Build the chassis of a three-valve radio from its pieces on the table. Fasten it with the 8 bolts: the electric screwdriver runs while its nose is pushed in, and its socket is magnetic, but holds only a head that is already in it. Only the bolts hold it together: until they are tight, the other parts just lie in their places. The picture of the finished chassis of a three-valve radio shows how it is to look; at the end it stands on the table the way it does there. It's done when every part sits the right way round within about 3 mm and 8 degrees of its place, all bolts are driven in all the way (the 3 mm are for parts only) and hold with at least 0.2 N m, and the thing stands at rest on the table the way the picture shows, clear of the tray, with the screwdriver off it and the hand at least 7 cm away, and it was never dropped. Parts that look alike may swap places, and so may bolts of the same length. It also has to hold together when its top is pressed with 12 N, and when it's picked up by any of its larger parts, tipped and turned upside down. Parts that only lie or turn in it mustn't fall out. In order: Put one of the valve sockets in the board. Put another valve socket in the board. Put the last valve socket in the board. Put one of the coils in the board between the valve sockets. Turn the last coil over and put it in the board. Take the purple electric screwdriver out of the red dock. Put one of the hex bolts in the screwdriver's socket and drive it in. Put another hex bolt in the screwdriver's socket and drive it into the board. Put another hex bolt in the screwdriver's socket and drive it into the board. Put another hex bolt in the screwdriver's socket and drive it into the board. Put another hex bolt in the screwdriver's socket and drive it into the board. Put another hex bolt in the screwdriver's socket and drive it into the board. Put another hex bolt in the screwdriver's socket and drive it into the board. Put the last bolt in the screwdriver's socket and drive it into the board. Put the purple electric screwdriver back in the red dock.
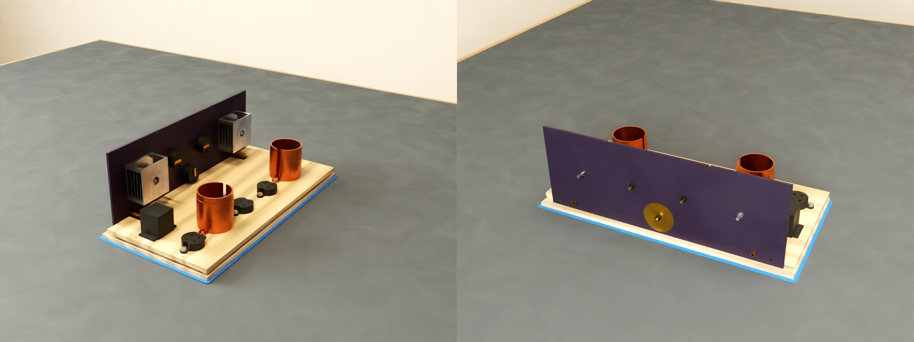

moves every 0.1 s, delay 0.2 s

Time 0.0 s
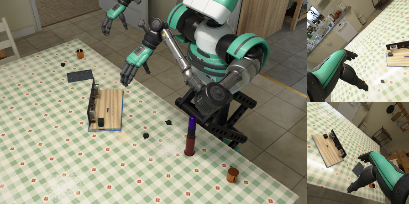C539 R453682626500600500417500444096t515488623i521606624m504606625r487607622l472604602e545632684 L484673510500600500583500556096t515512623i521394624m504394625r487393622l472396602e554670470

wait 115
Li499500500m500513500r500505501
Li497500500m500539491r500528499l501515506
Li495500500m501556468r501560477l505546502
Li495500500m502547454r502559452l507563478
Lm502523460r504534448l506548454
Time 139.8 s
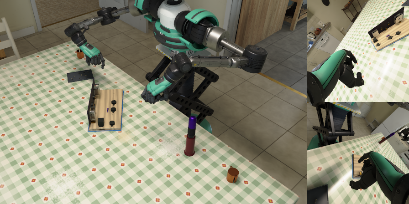C539 R419727619500600499590500457047t515505623i515589624m506543574r490540566l479539559e432690702 L504702503500600501599500515019t516477606i517429608m506456574r490460566l479461560e606668532

R472500547500514500500
R473500548500513500500
R473500548500514500500
R473500548501514500500
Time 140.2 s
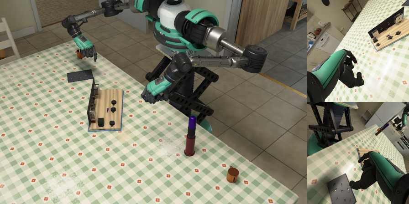C539 R407727639499600500580500440047t515505623i515589624m506543574r490540566l479539559e437685717 L504702504500600500599500515019t516477606i517429608m506456574r490460566l479461560e606668532

R472500547501514500500
R473500547500513500500
R473501547500513500500
R473501548500514500500
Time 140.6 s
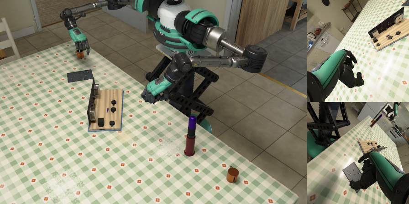C539 R395727659500600500566500425047t515505623i515589624m506543574r490540566l479539559e442678726 L504702504500600500599500515019t516477606i517429608m506456574r490460566l479461560e606668532

R474501548501514500500
R474502547501513500500
R477505541500512500500
R484511528500508500500
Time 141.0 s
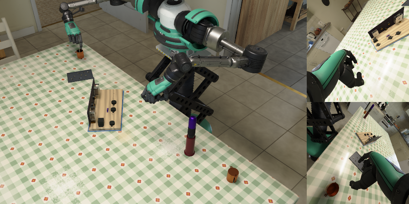C539 R384727679500600500550500413047t515505623i515589624m506543574r490540566l479539559e444675730 L504702504500600500599500515019t516477606i517429608m506456574r490460566l479461560e606668532

R491514515501504501500
hold
R499503501
hold
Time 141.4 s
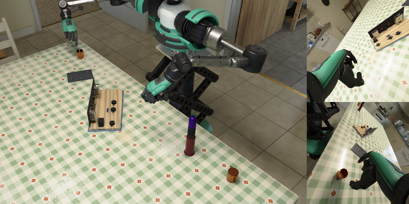C539 R378732689500600500541500409047t515504623i515589624m506543574r490540566l479539559e444676729 L504702504500600500599500515019t516477606i517429608m506456574r490460566l479461560e606668532

hold
hold
Rt500498501i501502501m500500505
Rt500493501i504508502m499505523
Rt500488501i506512501m499528544
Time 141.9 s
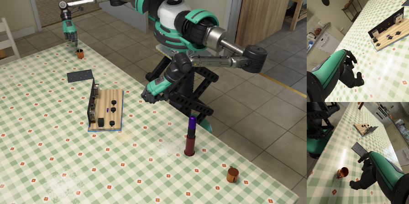C539 R378732689500600500541500409048t515504623i515590624m506543575r490540566l479539559e444676729 L504702504500600500599500515019t516477606i517429608m506456574r490460566l479461560e606668532

Rt500486499i506510500m500552544
Ri505508499m501555527
Rm502538507
Rm501517500
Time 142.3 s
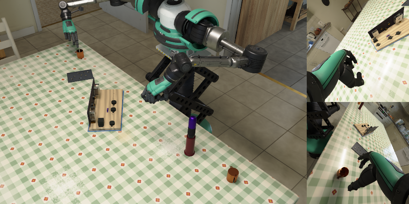C539 R378732689500600500541500409096t515489623i523605625m506596626r490540566l479539559e444676729 L504702504500600500599500515019t516477606i517429608m506456574r490460566l479461560e606668532

hold
hold
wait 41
R501500500500498500500t500504502i501495501m500495500
R502503501500492500500t500510502i501489501m500490500
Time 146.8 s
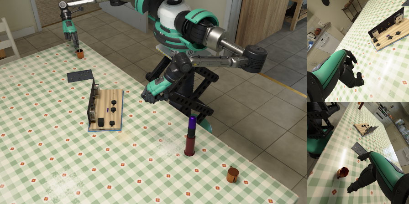C539 R378732689500600500541500409096t515488623i523604625m506606626r490540566l479539559e444676729 L504702504500600500599500515019t516477606i517429608m506456574r490460566l479461560e606668532

R504507502500485500500t500512501i500490500m500489500
R505510502500479500500t500512501i500494499m500489500
R505512503500475500500t500508500i500494499m500488500
R506513503500472499500i500497500m500490500
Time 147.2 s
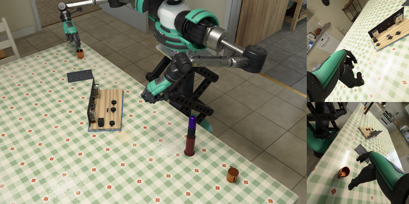C539 R379735690499600500557500418079t515500626i524592626m506594626r490540566l479539559e442679726 L504702504500600500599500515019t516477606i517429608m506456574r490460566l479461560e606668532

R506513503501472499500t500502498i500496500m500495500
R506513503501472500500i500496500m500498500
R505513503500476500500t500503500e494502490
R504514502500484500500t500501500i500501500
